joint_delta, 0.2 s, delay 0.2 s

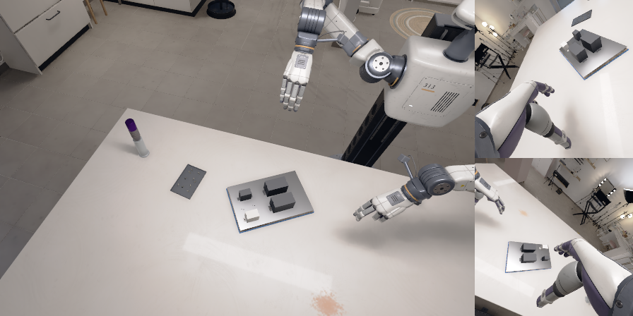R joints 52 126 -31 114 119 -67 4, 344 -488 1169, 0 0 -100, 100 0 0, 96, tips 15 -12 123, 21 106 124, 4 106 125, -13 107 122, -28 104 102. L joints 96 8 -102 84 83 -46 25, 557 -137 926, 0 2 -100, -55 84 1, 96, tips 15 11 123, 24 -105 124, 6 -105 125, -10 -40 66, -21 -39 59. Torso joints 646. Base. Camera 1047 -496 1784, -54 -15 -83, -29 96 2

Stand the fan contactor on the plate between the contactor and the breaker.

R500500501501500500501500 L497523499532485508534478t500487501i500516501m500513500r500501500l500500500 B500500500
